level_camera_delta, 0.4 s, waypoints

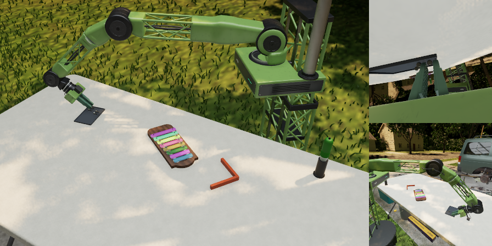R -471 1111 1658, 74 64 -19, 24 0 97, 14. Base. Camera 1123, 1 59 81, 100 -1 0

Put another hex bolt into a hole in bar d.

R500501500500500500486
